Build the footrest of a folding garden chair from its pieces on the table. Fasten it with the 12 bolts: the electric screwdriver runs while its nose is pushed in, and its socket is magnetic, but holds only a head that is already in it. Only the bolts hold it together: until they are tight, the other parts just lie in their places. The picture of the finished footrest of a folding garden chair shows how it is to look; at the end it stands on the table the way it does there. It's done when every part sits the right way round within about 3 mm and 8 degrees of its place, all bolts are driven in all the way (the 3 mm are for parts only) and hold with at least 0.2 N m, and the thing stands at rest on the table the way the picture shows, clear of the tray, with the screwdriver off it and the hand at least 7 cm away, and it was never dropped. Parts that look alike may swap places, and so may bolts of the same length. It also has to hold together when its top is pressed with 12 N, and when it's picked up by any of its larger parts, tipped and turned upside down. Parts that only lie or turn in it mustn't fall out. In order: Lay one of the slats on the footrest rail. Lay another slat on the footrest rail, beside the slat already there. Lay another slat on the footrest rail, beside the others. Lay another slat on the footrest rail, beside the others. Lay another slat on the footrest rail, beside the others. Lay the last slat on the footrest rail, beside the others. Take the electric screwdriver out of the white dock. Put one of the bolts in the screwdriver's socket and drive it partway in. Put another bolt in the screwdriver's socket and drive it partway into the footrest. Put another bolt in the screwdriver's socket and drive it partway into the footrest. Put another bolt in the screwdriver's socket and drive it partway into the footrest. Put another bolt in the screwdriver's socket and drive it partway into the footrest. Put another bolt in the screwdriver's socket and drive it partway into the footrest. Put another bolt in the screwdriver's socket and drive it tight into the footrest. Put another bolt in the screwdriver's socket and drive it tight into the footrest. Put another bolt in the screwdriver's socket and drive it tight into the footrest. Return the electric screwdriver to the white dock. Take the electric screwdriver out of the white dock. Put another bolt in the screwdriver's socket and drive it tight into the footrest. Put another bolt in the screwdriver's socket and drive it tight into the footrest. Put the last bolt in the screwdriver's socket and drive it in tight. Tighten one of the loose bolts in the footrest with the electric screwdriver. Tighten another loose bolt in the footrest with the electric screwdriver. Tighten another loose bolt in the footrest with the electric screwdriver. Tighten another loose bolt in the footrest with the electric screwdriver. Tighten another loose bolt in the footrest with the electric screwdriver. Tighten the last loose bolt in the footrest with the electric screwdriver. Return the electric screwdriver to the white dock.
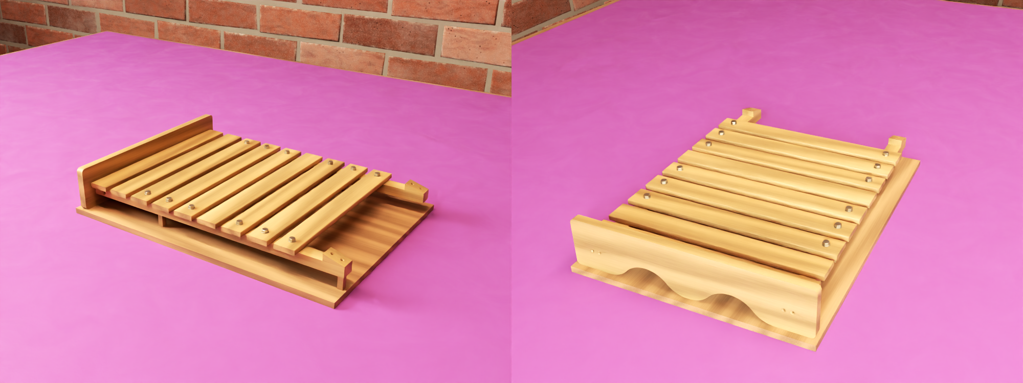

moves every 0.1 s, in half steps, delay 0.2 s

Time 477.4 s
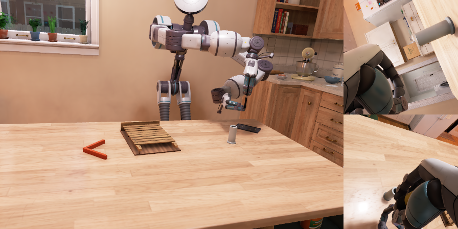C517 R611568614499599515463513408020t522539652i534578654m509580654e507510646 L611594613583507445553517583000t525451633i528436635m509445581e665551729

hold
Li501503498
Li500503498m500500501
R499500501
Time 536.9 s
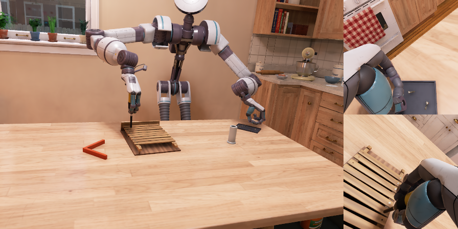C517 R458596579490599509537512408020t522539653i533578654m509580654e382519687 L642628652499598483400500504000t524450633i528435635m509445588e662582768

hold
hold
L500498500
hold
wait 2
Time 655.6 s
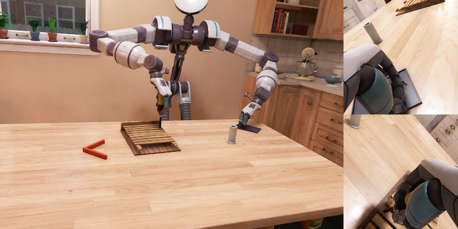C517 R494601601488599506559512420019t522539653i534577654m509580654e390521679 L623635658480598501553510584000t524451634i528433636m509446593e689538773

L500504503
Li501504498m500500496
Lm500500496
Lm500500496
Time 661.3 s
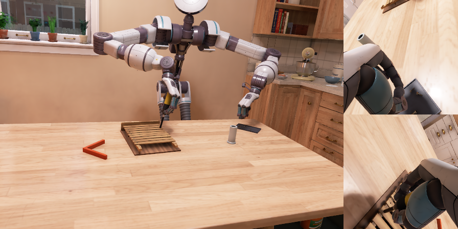C517 R501602605462592487555511417019t522539653i534577654m509580654e400524670 L621619650513599505566488574000t525451633i528435635m509444579e687529758

R504492502 L488474465492508461500
R505484503 L488476465490506461500
R505474506501498499500 L487476464487506461500
R507464505 L488478465484504461500
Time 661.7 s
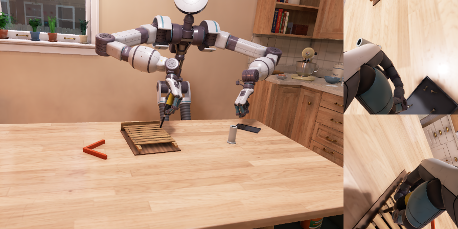C517 R502602606459590485555511417019t522539653i534577654m509580654e402525669 L620613643539592499565473571000t525451633i528435635m509444579e684528747

R508450500501500499500 L488480465480502462500e479502455
R517434495500502497500 L486482467477502465500
R529416490500504497500 L486482467474502467500
R543406488502508496500e531468472 L488486468473502470500
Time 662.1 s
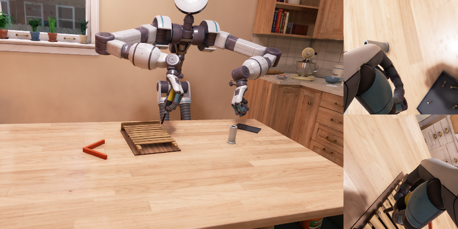C517 R504594606460590485555511417019t522539653i534577654m509580654e402522669 L619608636561578488558466574000t525451633i528435635m509444579e679528738

R559404491502512493500 L488486468471502470500
R571410490502514490500 L491488468468500473500
R580420491503516489500e568480453 L488492471466500474500i500503499
R584428489502516490500 L490490474466502477500e484528482
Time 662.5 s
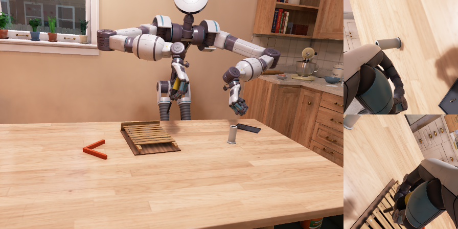C517 R513576604463592488551509414019t522539653i534577654m509580654e410517662 L617604628575561474552470580000t525451633i528435635m509444579e675533732

R591434494502516490500 L489492475464502478500
R594436497502514490500 L492486475461502481500
R596444500503514492500 L490494480461504484500
R598450499502514493500e596484463 L490492482461504486500e485530498
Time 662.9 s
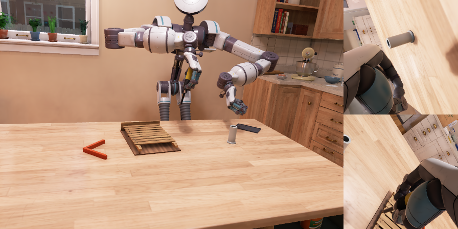C517 R531562603469595494541507409019t522539653i534577654m509580654e425513653 L616600622583541461549483586000t525451633i528435635m509444579e671539729

R602456500500514492500 L491494484461504486500
R603462499502514490500e598484472 L491494484460506488500
R602468500503514492500 L490496485461506489500
R603468502503512492500 L488490484466506492500t500496498
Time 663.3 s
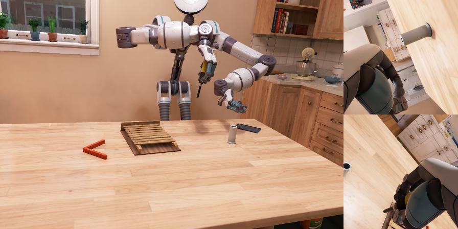C517 R551553602474597498532507406019t522539653i534577654m509580654e445511646 L614597617585522451550502587000t525451633i528435635m509444579e668545728

R606474508502512490500e603490486 L485486484478504496500e485510489
R606480510502514490500 L488488487489502497500
R604482509503514492500 L492490494
R603492510503514492500t500523492 L497500500
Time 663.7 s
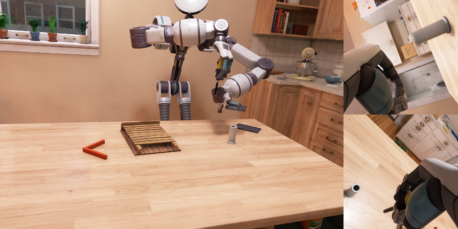C517 R572548603480598503524508403019t522539653i534577654m509580654e465509642 L611594614583508446553518583000t525451633i528435635m509444579e665548727

R605498513503516492500e602498503
R605508519503516492500
R601520523503518492500
R589536525503516492500
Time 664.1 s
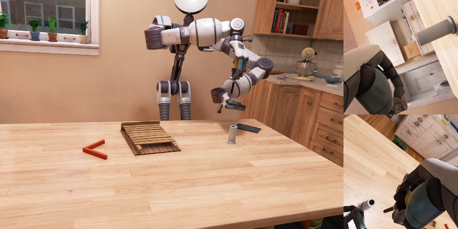C517 R594547605486599509514511401019t522539653i534577654m509580654e487509643 L611594613584507445553518583000t525451633i528435635m509444579e665548726

R572552527502512493500e566528517
R551556524500508494500
R530544519
R513528512
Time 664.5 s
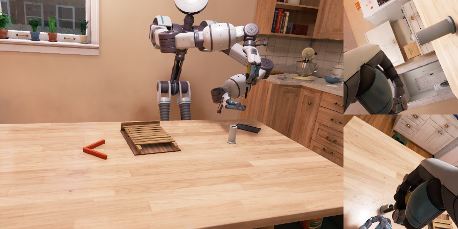C517 R611555610492599513504513401019t522539653i534577654m509580654e501515646 L611594613583507445553518583000t525451633i528435635m509444579e665548726

R504510504
hold
hold
hold
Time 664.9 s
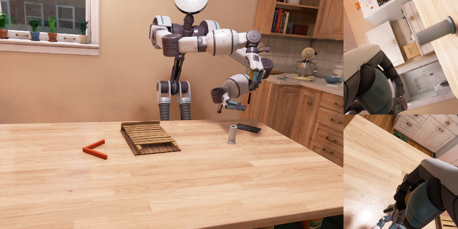C517 R614560612493599512503513401019t522539653i534577654m509580654e503517646 L611594613583507445553518583000t525451633i528435635m509444579e665548726

hold
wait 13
R496500504501504501500
R488506511503512500500
R485510513501520499500
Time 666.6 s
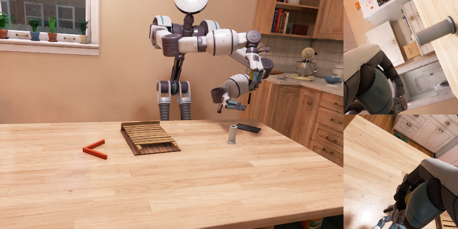C517 R614561612493599513502513401019t522539653i534577654m509580654e503517646 L611594613583507445553518583000t525451633i528435635m509444579e665548727

R487512512500526500500e503498500
R491510508500530500500e510476499
R495508507501530501500e516464499
R498508504501528501500e517468501
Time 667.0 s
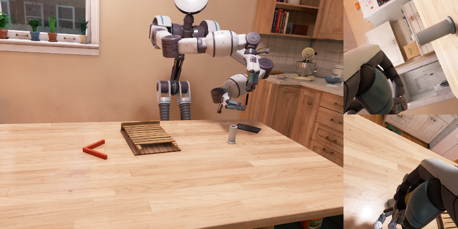C517 R611563614496599514486514402019t522539653i534577654m509580654e503517646 L610594613583507445553517583000t525451633i528435635m509444579e665548726

R499506501501524501500e517476501
R499504499499518501500e513480502
R497500497499512501500e508480500
R499502499500508500500e506480500
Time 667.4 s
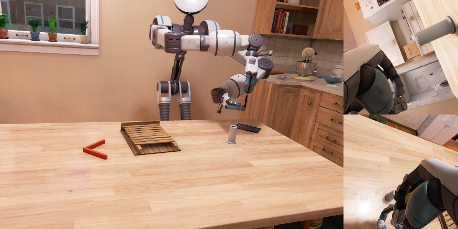C517 R611565614498599515469514406019t522539653i534577654m509580654e506512646 L611594613583507445553517583000t525451633i528435635m509444579e665548727

R497504500500508500500e503482500
R499500499
R499500499500504500500
hold
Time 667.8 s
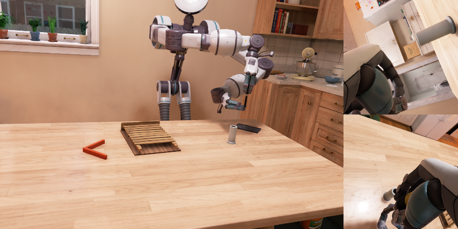C517 R611566614499599515464513408019t522539653i534577654m509580654e507509646 L611593613583507445553518583000t525451633i528435635m509444579e665548726

R500502500500502500500
R500502500
R499506501
R499506501
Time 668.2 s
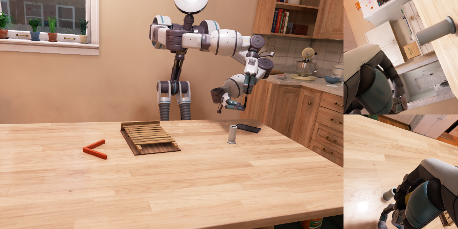C517 R611567614499599515463514408019t522539653i534577654m509580654e507509646 L611594613583507445553518583000t525451633i528435635m509444579e665548727

R500506500
R501506501
R501506501
R500506503
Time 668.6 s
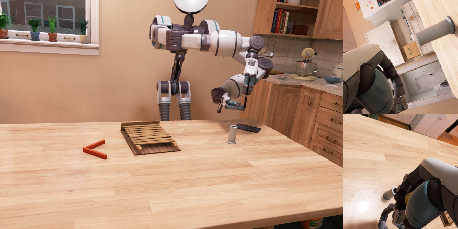C517 R611568614499599515463514408019t522539652i534577654m509580654e507510647 L611594613583507445553517583000t526451633i528435635m509444579e665548727

Lt499495497
L500496500
hold
hold
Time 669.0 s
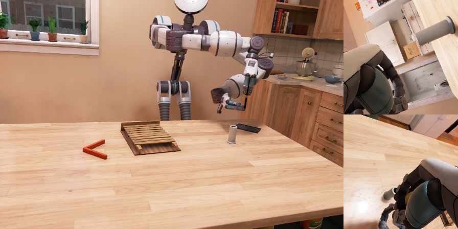C517 R611568614499599515463513408019t522539652i534577654m509580654e507510647 L611594613583507445553517583000t525451633i528435635m509444579e665548727

R500504500
R500502500
R499498501
R499496501
R499496501
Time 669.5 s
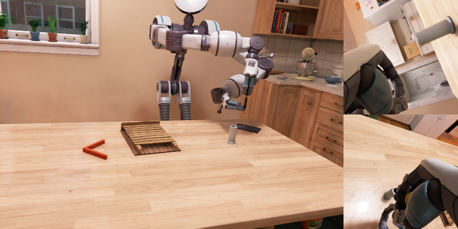C517 R611568614499599515463514408019t522539652i534577654m509580654e507510647 L611594613583507445553517583000t525451633i528435635m509444579e665548727

hold
R500498500
hold
hold
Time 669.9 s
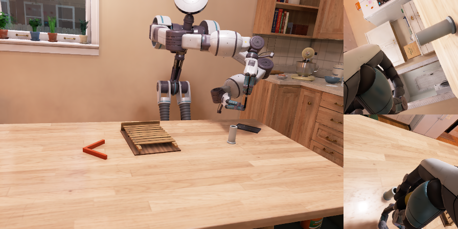C517 R611567614499599515463513408019t522539652i534577654m509580654e507510646 L611594613583507445553518583000t525451633i528435635m509444579e665548727

hold
hold
hold
hold
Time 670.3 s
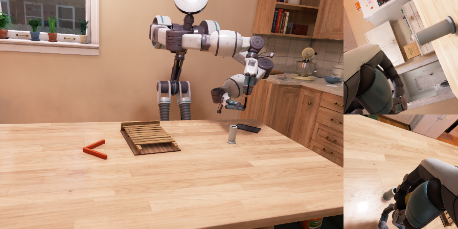C517 R611567614499599515463513408019t522539652i534577654m509580654e507510647 L611594613583507445553518583000t525451633i528435636m509444579e665548727

hold
R499498501500498500500
R499498501500486500500e488490495
R499496501501470501500
R499496501501462501500m500487494 Lt500496498
R500496500500460500500 Lt500497498
R500498503501460499500 Lm500500501
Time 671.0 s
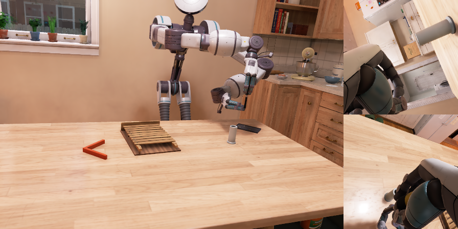C517 R611567614496599515475513404019t522539652i534577654m509580654e503508645 L611594613583507445553518583000t524450633i528435636m509444579e665548727

R499498501501462499500e469494493 Lm500501502
R499500501501476499500
R501502501
R501506501
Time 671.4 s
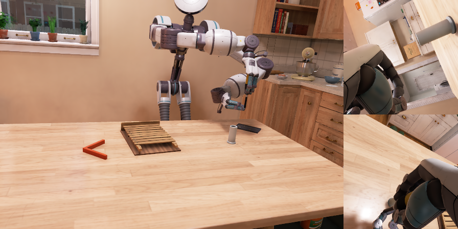C517 R610567614493599513502513401019t522539652i534577654m509580654e498507644 L611594613583507445553518583000t524451633i528435636m509445580e665548727

R501506501
R499506501
R499508501
hold
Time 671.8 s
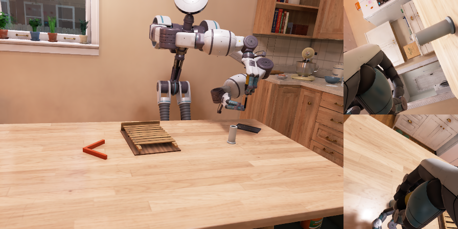C517 R611568614493599513503513401019t522539652i534577654m509580653e498508644 L611594613583507445553517583000t525451633i528435636m509445580e665548727

hold
Lm500499499
Li501503498
hold
Lm500500499
R499502501
R499500501
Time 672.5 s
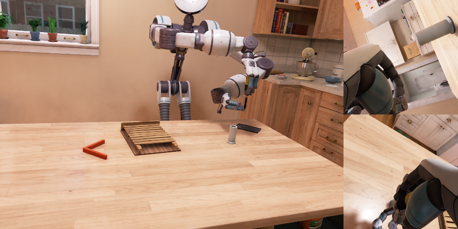C517 R611568614493599513503513401019t522539652i534577654m509580653e498508644 L611594613583507445553517583000t526451633i528435635m509444579e665548727

R499498501
R499498501
hold
hold
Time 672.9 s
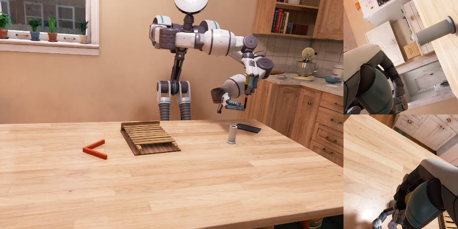C517 R610568614493599513503513401019t522539652i534577654m509580653e497508644 L611594613583507445553518583000t525451633i528435635m509444579e665548727

R501500501
hold
hold
hold
hold
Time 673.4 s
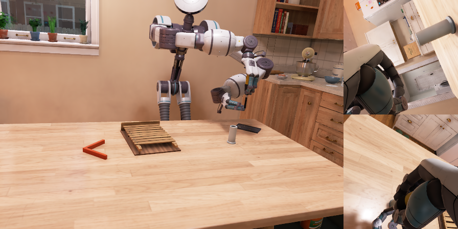C517 R610568614493599513503513401019t522539652i534577654m509580653e498508644 L611594613583507445553518583000t525451633i528435635m509444579e665548727

Lt498497499i500502498
Li500502499m500500502
L499500499t498498500m500501503
L499502499i500501499m500501504
L499506499m500501504
L500512500t499499499
L500516500m500500503
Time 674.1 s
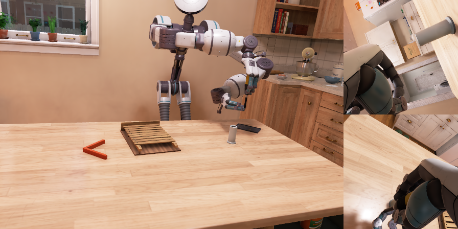C517 R610568614493599513503513401019t522539652i534577654m509580653e498508644 L611594613583507445553518583000t524451633i528435635m509446583e664548726

L499520501
R500496500 L491518505m500500502
L482518510t501499500
L481514512m500500501
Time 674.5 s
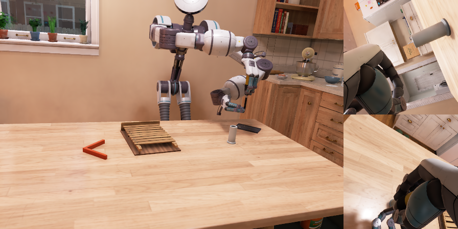C517 R611568615493599513503514401019t522539652i534577654m509580653e498508644 L610598613583507445553518583000t523451633i528435635m509446586e663551727

L488508508m500500501
hold
hold
hold
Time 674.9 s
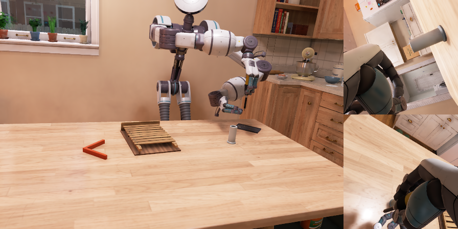C517 R610568614493599514503514401019t522539652i534577654m509580653e498508644 L608600615583507445553518583000t524450633i528435635m509446587e662552726

hold
Lm500500501
hold
hold
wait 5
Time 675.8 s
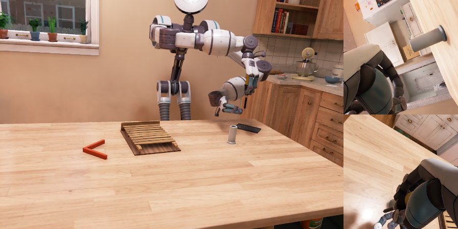C517 R610568615493599514503514401019t522539652i534577654m509580653e498508644 L608600615583507445553518583000t524450633i528435635m509446588e662552726

hold
hold
Rt501523492
hold
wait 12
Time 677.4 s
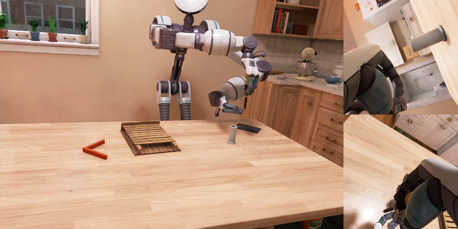C517 R610568615493599514503514401019t522539652i534577654m509580653e498508644 L608600615583507445553518583000t524450633i528435635m509446588e662552726

hold
L504502504503500500500
L509506510506498500500
L513508515514494501500e508488500
L510506515525488501500
R496492496 L509502513535486503500
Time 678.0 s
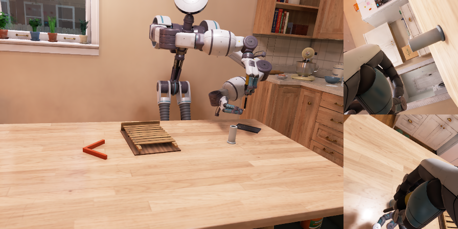C517 R610568614493599514503514401019t522539652i534577654m509580653e497509644 L609601616584509446552515584000t524450633i528435635m509446588e663551727

R489482488 L506504513538486506500
R470472476504496499500 L508504515538486506500
R444470467509492495500e434488489 L506504516539486508500e499478484
R416476460512488492500 L505502517538488509500
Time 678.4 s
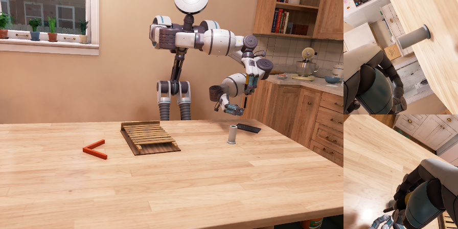C517 R609566613493599514503514401019t522539652i534577654m509580653e495508644 L611602619588522457544496590000t524450633i528435635m509446588e664548725

R395486460513486491500 L505502517538490512500
R387498466513486491500e377512494 L506506519537490515500
R387504472512488492500t502523492 L509506519537492515500
R391508477507490493500 L510506520536494516500
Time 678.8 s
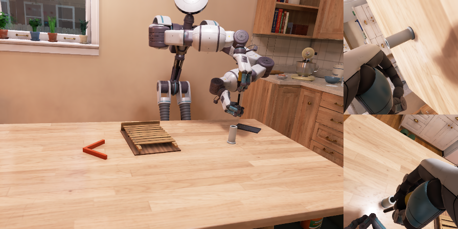C517 R592563606496598521513521403019t522539652i534577654m509580653e473508642 L612604624589536472539474589000t524450633i528435635m509446588e665544724

R391516477506492495500e387514512 L512508519536494519500e511478501
R392518478503492495500 L513510521536496522500
R392520478502494496500 L511510522533496525500
R392522481500494497500e399512525 L510512526531498526500
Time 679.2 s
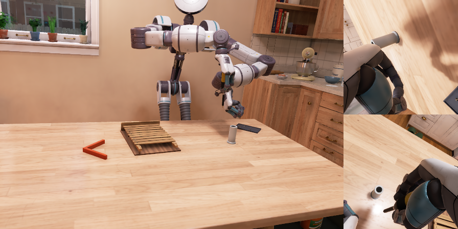C517 R570565602499597525520525405019t522539652i534577654m509580653e450511645 L614606628585551486539457581000t524450633i528435635m509446588e667540724

R393520482499494499500 L510510526530498527500
R393524485499492499500 L514512528528500529500
R396526488497494500500e410506537 L514514528525500531500
R396530488496494501500 L514514528524500533500
